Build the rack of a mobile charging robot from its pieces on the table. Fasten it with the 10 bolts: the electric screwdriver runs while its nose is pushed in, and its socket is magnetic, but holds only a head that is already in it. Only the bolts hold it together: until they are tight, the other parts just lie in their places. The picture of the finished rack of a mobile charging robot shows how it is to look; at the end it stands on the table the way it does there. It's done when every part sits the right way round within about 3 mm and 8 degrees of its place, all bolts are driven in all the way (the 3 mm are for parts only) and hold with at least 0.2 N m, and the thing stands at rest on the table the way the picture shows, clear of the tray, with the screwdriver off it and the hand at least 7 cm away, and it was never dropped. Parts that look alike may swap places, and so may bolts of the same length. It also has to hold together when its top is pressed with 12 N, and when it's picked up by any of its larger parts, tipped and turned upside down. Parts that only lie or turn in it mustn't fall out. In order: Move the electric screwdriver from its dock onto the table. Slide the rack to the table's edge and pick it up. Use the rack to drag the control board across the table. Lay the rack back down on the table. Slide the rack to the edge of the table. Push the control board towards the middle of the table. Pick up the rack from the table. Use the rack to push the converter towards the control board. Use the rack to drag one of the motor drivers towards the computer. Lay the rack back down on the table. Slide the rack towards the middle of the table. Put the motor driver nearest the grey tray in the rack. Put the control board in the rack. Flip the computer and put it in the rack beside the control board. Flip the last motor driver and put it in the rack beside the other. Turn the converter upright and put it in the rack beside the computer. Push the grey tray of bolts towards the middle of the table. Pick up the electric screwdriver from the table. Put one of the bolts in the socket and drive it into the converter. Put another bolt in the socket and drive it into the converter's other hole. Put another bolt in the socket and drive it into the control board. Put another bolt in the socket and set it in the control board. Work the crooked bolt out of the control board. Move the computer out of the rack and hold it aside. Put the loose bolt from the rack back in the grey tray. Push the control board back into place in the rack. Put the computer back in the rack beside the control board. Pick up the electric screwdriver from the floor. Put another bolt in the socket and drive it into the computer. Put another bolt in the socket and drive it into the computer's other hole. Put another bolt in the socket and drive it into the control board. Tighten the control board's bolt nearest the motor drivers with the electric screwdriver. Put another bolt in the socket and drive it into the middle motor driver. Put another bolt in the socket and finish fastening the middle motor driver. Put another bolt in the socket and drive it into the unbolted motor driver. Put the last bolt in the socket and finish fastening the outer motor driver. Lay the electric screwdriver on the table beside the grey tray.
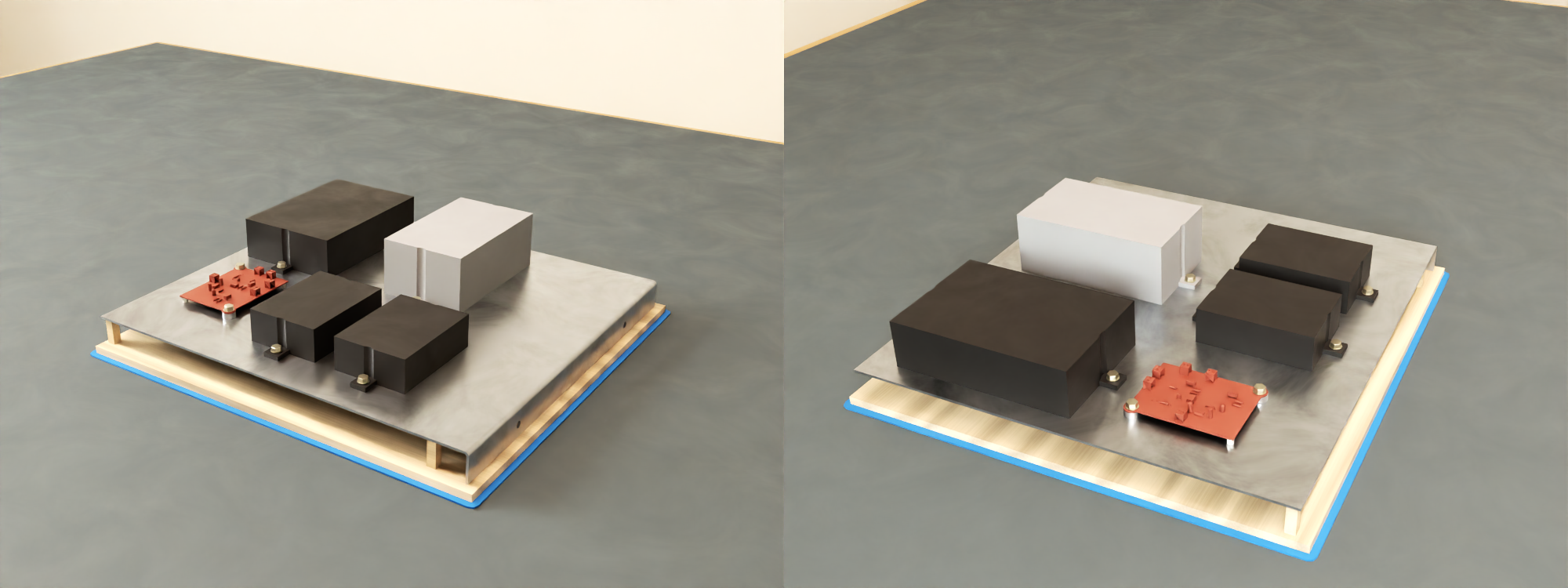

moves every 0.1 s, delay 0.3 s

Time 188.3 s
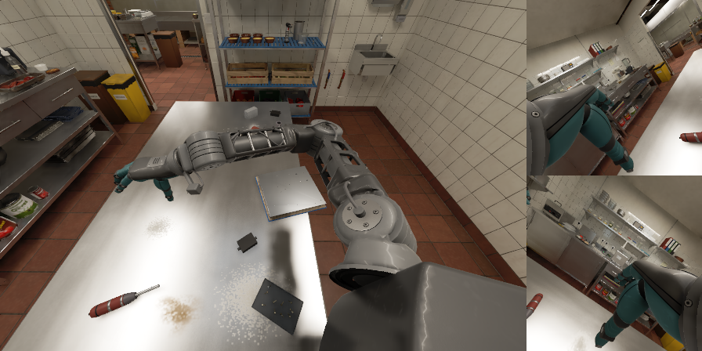C549 R424597320452588497412452496096t515488623i521606624m504606626r487607622e548587363 L384597206460586531569550447096t515512623i521394624m504394625r487393622e465642156 E427549

B446474424
B444470421
B442465417
B442460414
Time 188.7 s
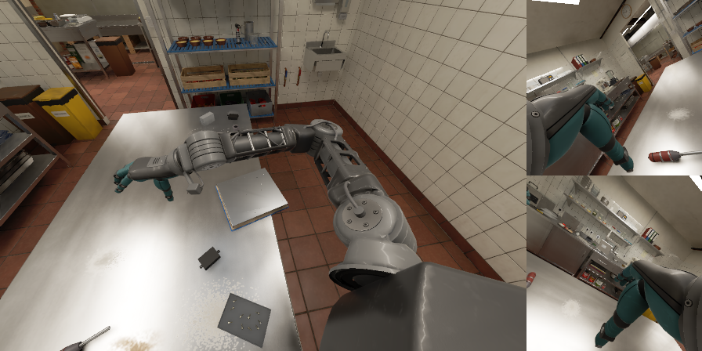C549 R428592318452588498412452497096t515488623i521606624m504606626r487607622e553582359 L387592204461587531568550446096t515512623i521394624m504394625r487393622e467637153 E427549

B442455413
B444451412
B448447411
B452444411
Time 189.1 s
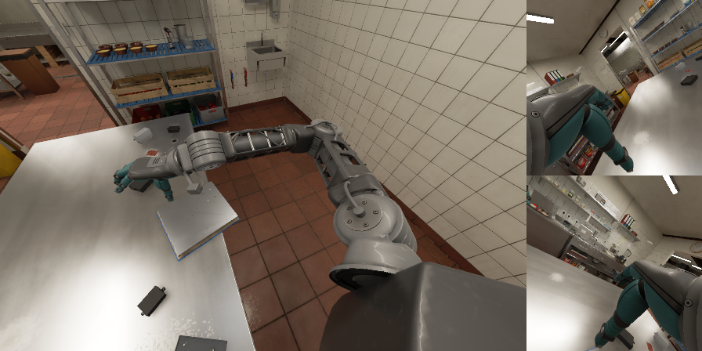C549 R431595323452588498412452498096t515488623i521606624m504606626r487606622e556585363 L389595210461587531568550446096t515512623i521394624m504394625r487393622e468639159 E427549

B456442413
B461441415
B466442417
B471444420
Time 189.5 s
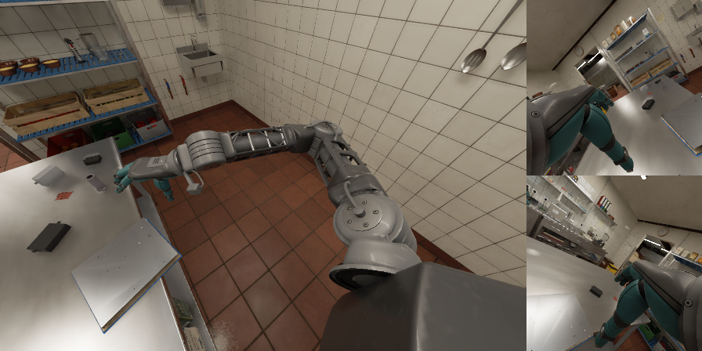C549 R432591323452588498412452498096t515488623i521606624m504606626r487606622e556581363 L389591209461587532568550446096t515512623i521394624m504394625r487393622e469635158 E427549

B477446424
B482448429
B486452434
B489457439
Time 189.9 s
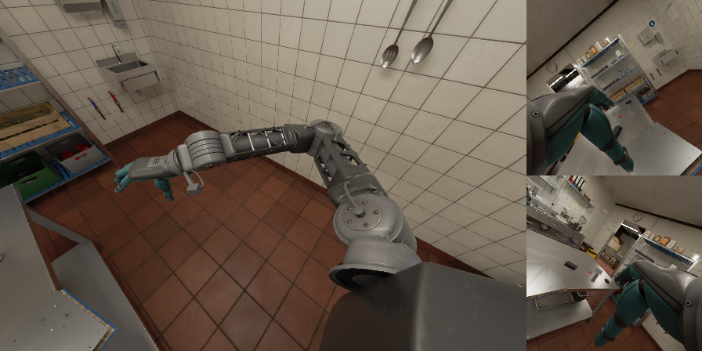C548 R429599325452588497412452496096t515488623i521606624m504606626r487606622e552589368 L390599210460587530569550448096t515512623i521394624m504394625r487393622e471643161 E427549

B492462445
B495467452
B497472459
B498478466
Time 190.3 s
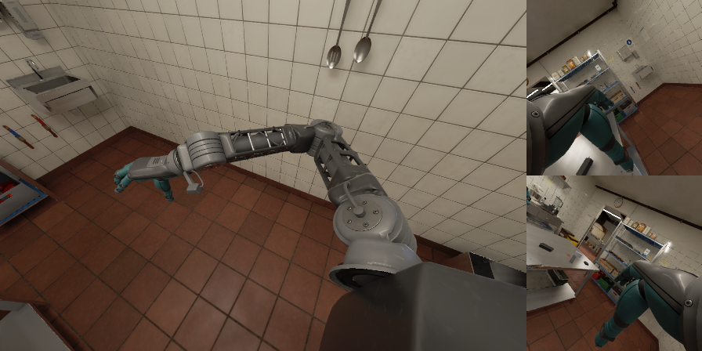C548 R424596322452588498412452496096t515488623i521606624m504606626r487606622e548586364 L385597207460587531569550447096t515512623i521394624m504394625r487393622e465641157 E427549

B499483473
B500488481
B500493489
hold
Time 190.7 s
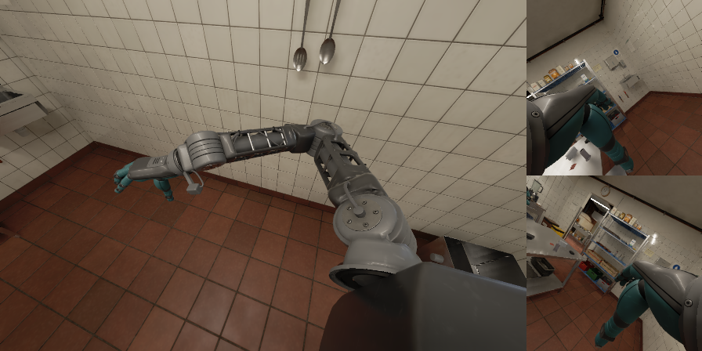C549 R426594316452588497412452496096t515488623i521606624m504606626r487606622e549584359 L387594201460587531569550448096t515512623i521394624m504394625r487393622e467639152 E427549

hold
hold
hold
hold
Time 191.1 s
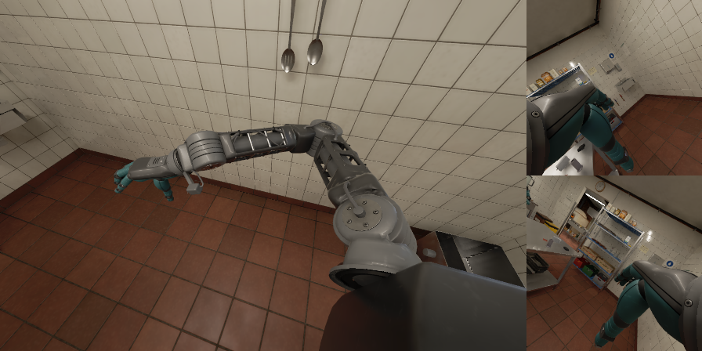C549 R419598321452588497412452495096t515488623i521606624m504606626r487606622e543588365 L382598206460586530569550448096t515512623i521394624m504394625r487393622e462642157 E427549

hold
hold
hold
hold
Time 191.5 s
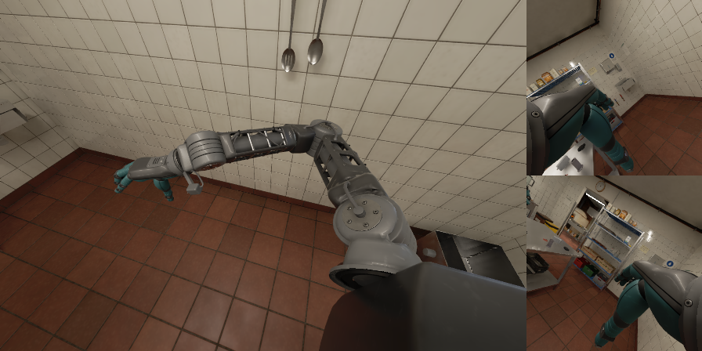C550 R423593319452588497412452495096t515488623i521606624m504606626r487606622e546583364 L386593204460586530570550449096t515512623i521394624m504394625r487393622e467638156 E427549

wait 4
E503500
E516499
E538498
E566497
E594495
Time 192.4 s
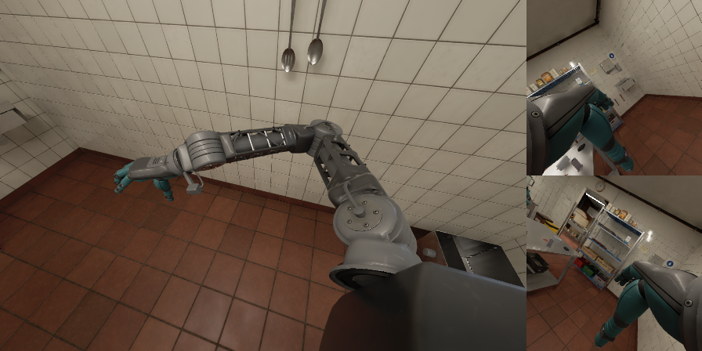C550 R423593319452588497412452495096t515488623i521606624m504606626r487606622e546583364 L386593204460586530570550449096t515512623i521394624m504394625r487393622e467638156 E427549

E620494
E642493
E660492
E673491
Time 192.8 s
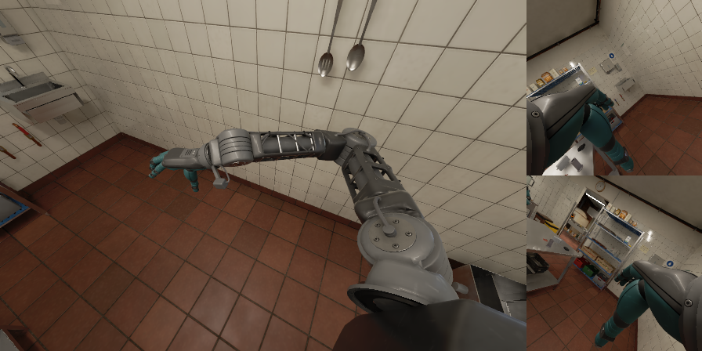C548 R440597328452588505413452510096t515488623i521606624m504606626r487606622e569587351 L384597221465586536560550438096t515512623i521394624m504394625r487393622e455641160 E439548

E680491
E681491
E677491
E667491
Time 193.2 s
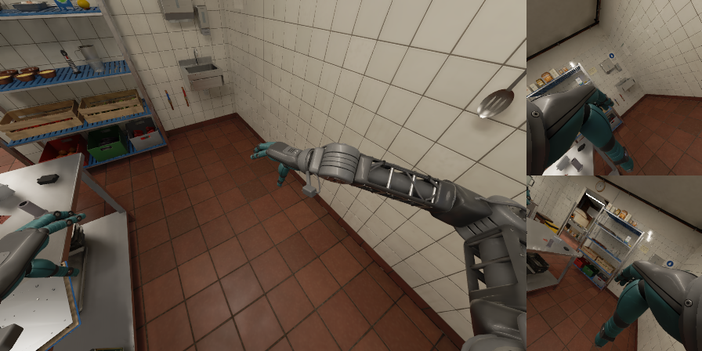C548 R503598345463588530432452556096t515488623i521606624m504606626r487606622e624588294 L397598286491586549516550415096t515512623i521394624m504394625r487393622e424642195 E475547

E652492
E631493
E607495
E579496
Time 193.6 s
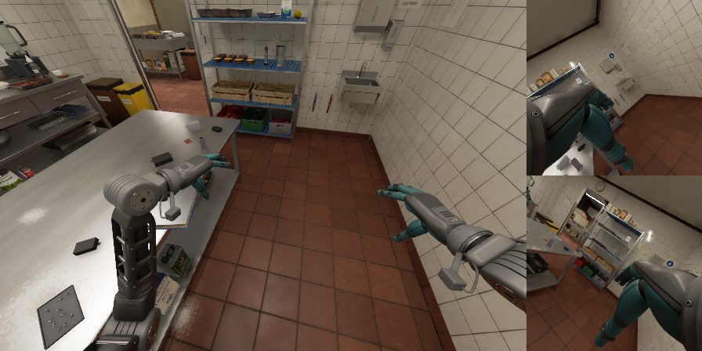C544 R582595312494588547490452587096t515488623i521606624m504606626r487606622e633585192 L464595343528586542452550428096t515512623i521394624m504394625r487393622e421640260 E518544

E549498
hold
hold
hold
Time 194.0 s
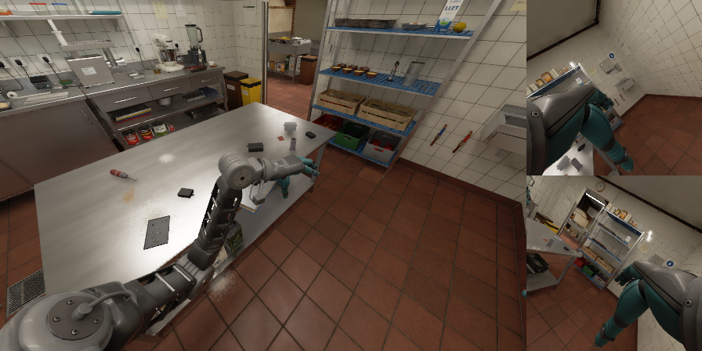C543 R614594255519588544536452580096t515488623i521606624m504606626r487607622e597584126 L529594342545586522422550462096t515512623i521394624m504394625r487393622e449639292 E547543

hold
hold
hold
hold
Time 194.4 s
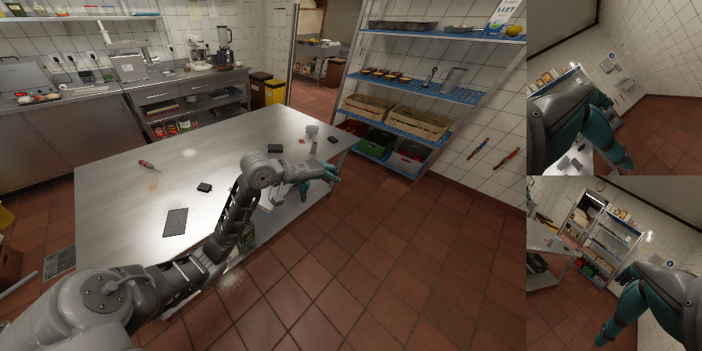C543 R613597243525588541547452574096t515488623i521606624m504606626r487607622e578587116 L541597340548586515418550473096t515512623i521394624m504394625r487393622e455642302 E552543

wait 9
L500500501501500500500
L499501504504500501500
L497503508508500503500
L494504512512500505500
L493505516516500506500
L493506518518500506500
L493507519518500506500
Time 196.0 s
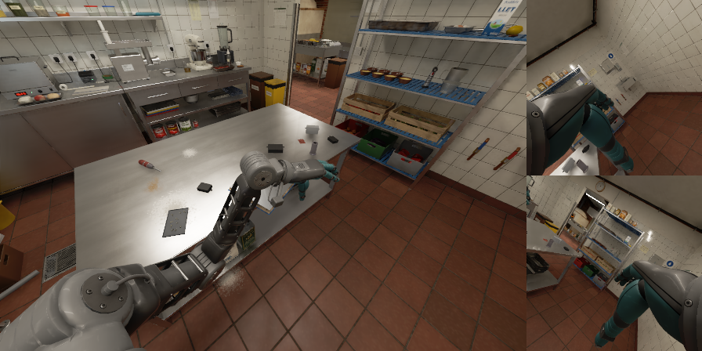C543 R613597242525588541547452574096t515488623i521606624m504606626r487606622e578587116 L541598343546586522416550477096t515512623i521394624m504394625r487393622e454641303 E552543

L492507518518500506500
L492507518519500506500
L492508518519500506500
L493508518519500506500
